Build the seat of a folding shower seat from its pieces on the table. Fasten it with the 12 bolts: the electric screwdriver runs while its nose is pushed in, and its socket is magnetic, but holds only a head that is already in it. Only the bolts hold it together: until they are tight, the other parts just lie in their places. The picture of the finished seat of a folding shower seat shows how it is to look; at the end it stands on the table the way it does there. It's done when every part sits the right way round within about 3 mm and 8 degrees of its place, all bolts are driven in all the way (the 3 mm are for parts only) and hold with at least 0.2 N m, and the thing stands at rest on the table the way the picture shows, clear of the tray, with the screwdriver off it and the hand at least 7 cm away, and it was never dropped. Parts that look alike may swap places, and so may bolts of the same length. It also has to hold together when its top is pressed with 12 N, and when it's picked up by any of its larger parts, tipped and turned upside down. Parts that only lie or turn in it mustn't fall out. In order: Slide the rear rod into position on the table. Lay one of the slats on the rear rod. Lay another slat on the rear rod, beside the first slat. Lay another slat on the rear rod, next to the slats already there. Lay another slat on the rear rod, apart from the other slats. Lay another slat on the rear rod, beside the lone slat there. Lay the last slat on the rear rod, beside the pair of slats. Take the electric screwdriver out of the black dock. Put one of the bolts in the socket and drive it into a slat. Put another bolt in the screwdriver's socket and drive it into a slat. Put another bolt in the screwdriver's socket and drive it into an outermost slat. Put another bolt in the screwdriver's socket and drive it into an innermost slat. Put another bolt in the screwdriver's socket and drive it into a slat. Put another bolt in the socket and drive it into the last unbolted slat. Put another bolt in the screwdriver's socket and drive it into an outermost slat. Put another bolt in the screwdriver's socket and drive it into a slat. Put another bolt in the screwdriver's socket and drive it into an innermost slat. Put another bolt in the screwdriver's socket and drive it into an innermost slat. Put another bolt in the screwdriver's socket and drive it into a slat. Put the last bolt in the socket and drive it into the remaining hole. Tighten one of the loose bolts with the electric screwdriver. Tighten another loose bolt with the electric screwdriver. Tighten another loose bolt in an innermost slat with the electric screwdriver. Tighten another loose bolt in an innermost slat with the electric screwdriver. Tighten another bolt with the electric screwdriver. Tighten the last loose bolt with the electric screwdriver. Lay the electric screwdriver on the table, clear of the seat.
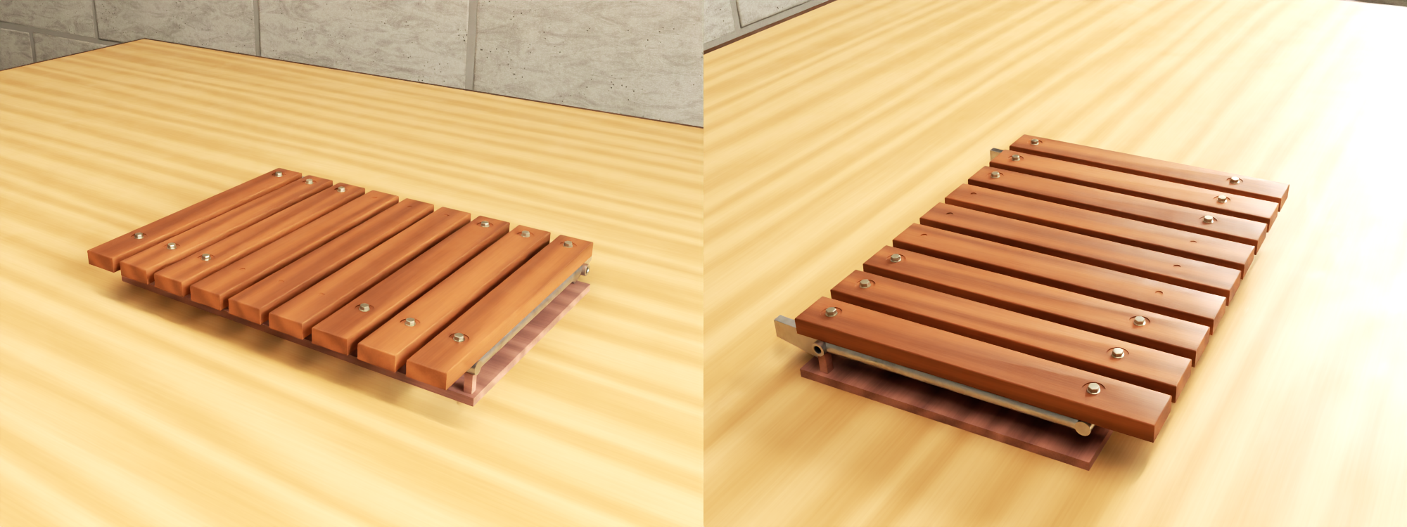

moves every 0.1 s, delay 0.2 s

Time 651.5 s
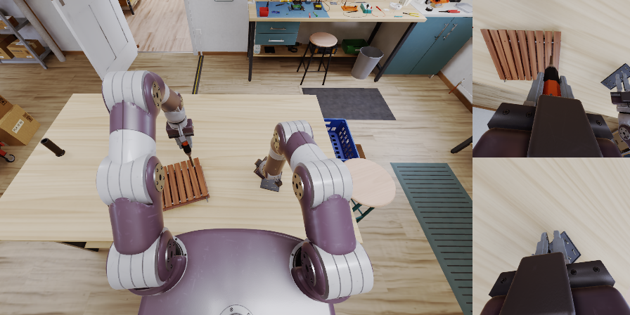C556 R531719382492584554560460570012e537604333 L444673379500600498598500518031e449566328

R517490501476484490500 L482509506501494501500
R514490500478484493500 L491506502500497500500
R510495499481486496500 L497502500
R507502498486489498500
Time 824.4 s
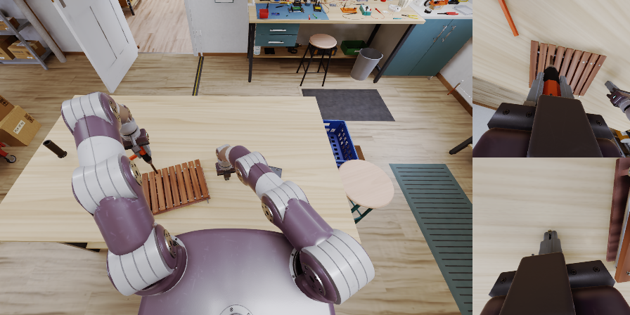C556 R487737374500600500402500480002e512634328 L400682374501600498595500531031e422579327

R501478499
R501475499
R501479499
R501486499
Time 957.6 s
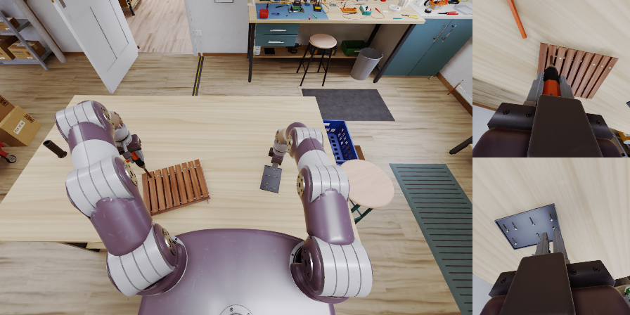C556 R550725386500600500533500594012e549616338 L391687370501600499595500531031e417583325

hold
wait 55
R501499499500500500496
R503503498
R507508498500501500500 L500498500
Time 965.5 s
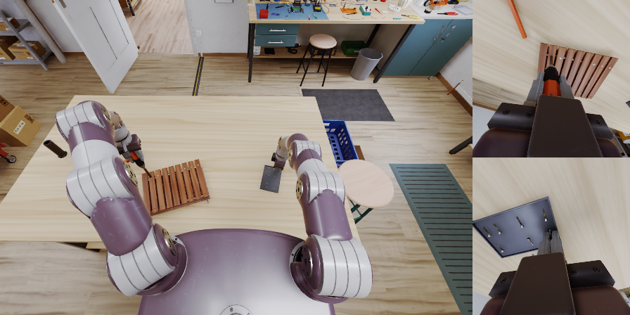C556 R555736386500600500535500594006e552629337 L391687371501600499595499531031e416584326

hold
hold
hold
hold
L501502499
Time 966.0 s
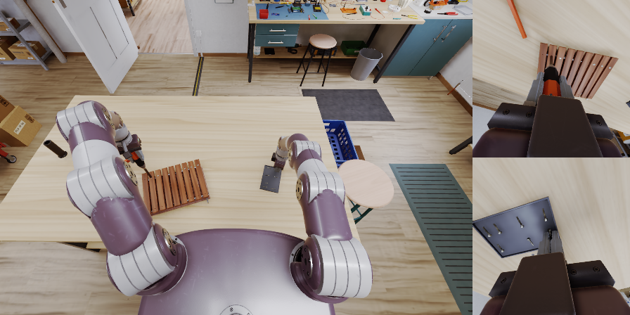C556 R555736386500600500535500594006e552629338 L391687371501600499595500531031e416584326

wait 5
L501502500
hold
hold
hold
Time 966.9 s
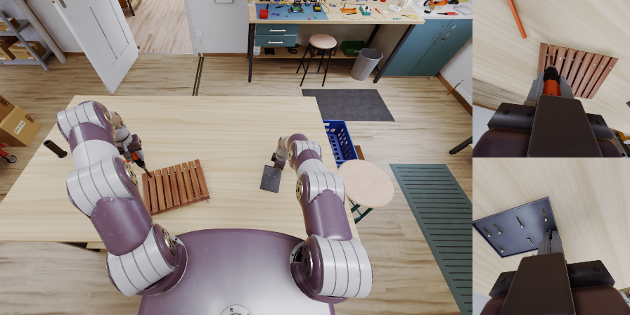C556 R555736386500600500535500594006e552629338 L391687371501600499595500531031e416584326

hold
hold
L501502499
hold
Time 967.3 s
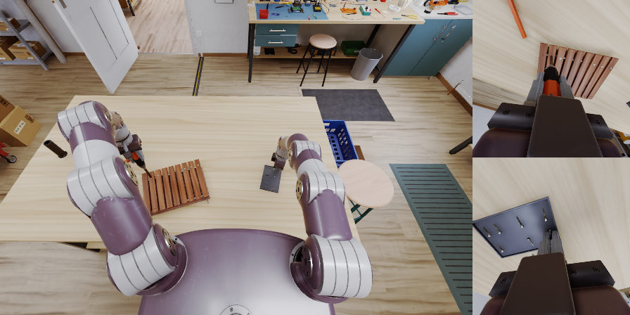C556 R555736386500600500535500594006e552629338 L391687371501600499595500531031e416584326

hold
L501502500500500500500
hold
L501502499
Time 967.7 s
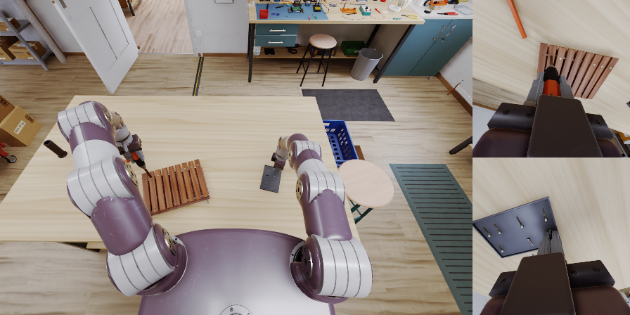C556 R555736386500600500535500594006e552629338 L391687371500600499595500531031e416585326

hold
hold
hold
hold
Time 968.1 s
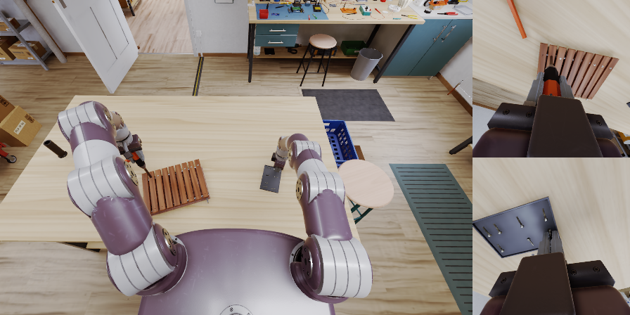C556 R555736386500600500535500594006e552629338 L391687371500600498595500531031e416585326

hold
hold
L500502499
hold
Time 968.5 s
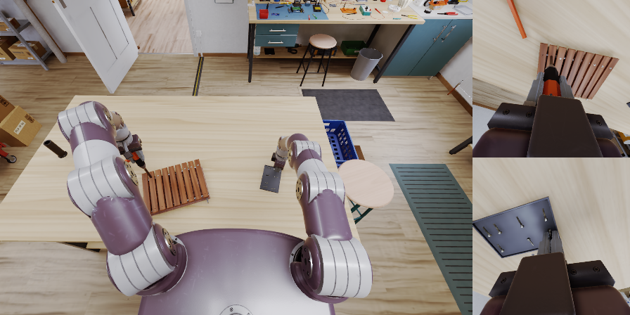C556 R555736386500600500535500594006e552629338 L391687371500600498595500531031e416585326

hold
L501502499
hold
hold
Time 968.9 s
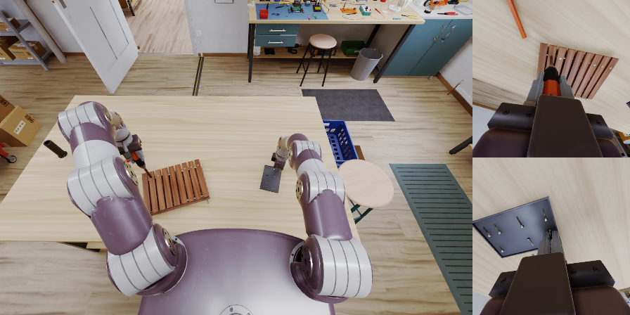C556 R555736386500600500535500594006e552629338 L391688371501600498595500531031e416585326

hold
hold
hold
hold
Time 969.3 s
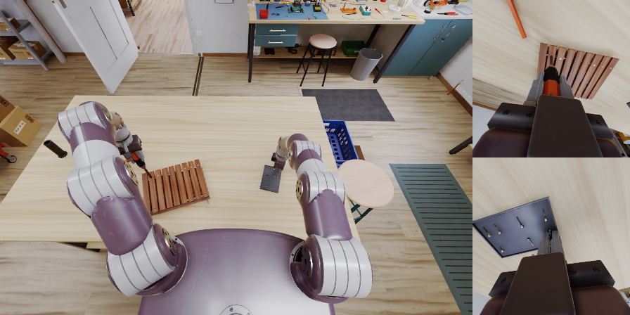C556 R555736386500600500535500594006e552629338 L391688371501600499595500531031e416585326

hold
hold
hold
hold
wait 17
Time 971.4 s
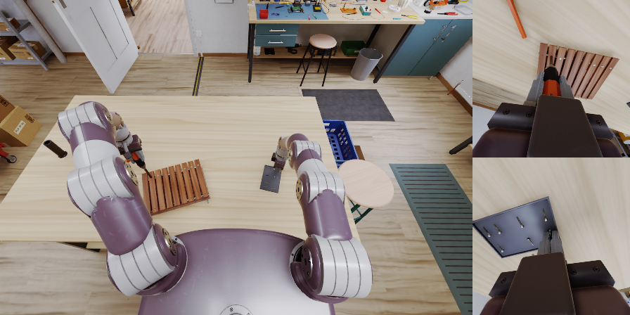C556 R555736386500600500535500594006e552629338 L391688371501600499595500531031e416585326

hold
hold
hold
hold
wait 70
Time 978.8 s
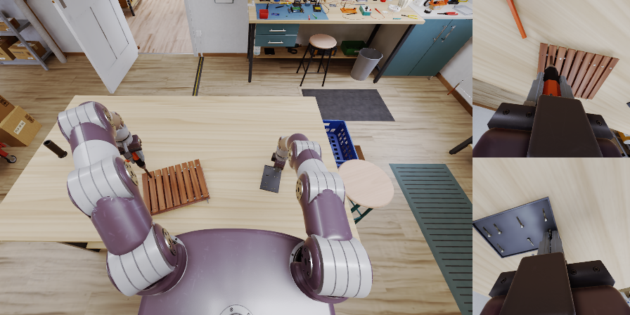C556 R555736386500600500535500594006e552629338 L391688371501600499595500531031e416585326

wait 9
R500501499
R500500499 L501502500
R500498499
R500494499
R499489500500500500506 L501502499
R496484501
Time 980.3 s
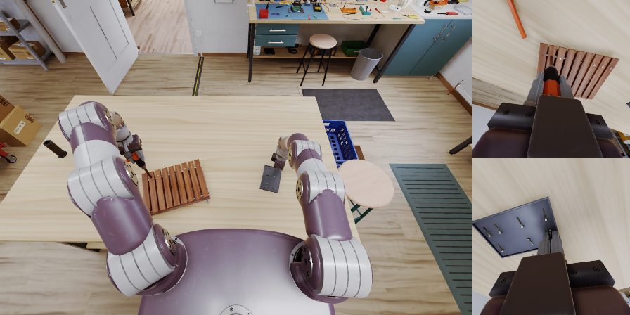C556 R555736386500600500535500594006e552628337 L391688371500600498595500531031e416585326

R493482502 L500503498
R492482503
R492484502
R494488502
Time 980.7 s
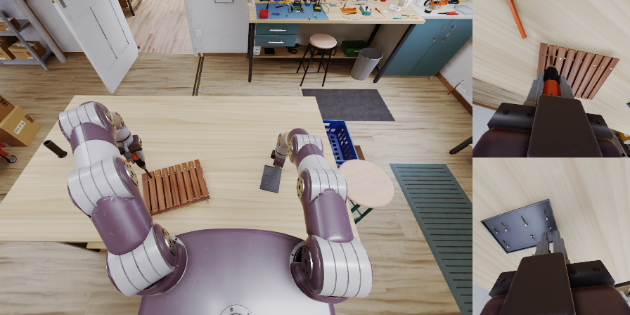C556 R553729387500600500535500594012e550621339 L391688371501600498595500531031e416585326

R497493501 L501502499
hold
R500499499 L501502499
hold
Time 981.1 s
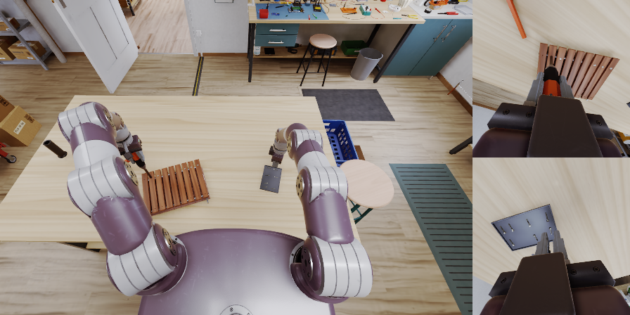C556 R551725388500600500535500594012e549618339 L391688371501600498595500531031e416585326

hold
hold
hold
hold
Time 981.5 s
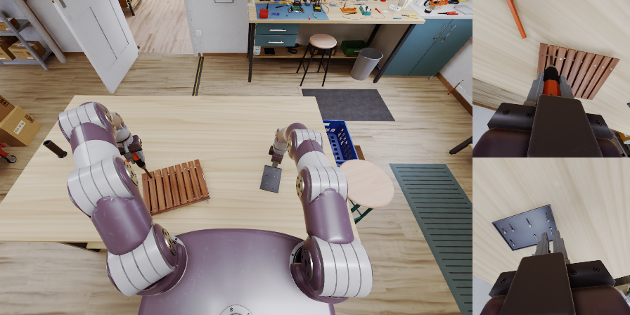C556 R551725388500600500535500594012e549618339 L391688371500600498595500531031e416585326

R500499499
hold
hold
hold
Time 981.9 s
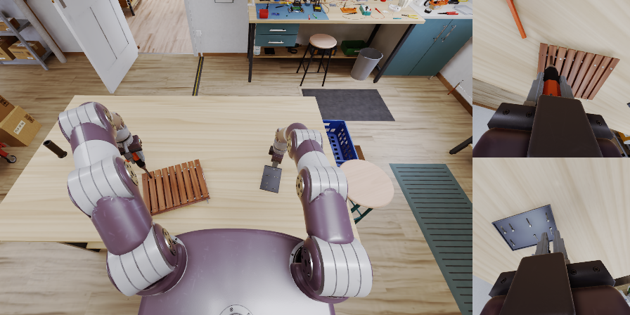C556 R551725388500600500535500594012e549618339 L391688371500600498595500531031e416585326

hold
hold
L501500499
L501499499
L501497499
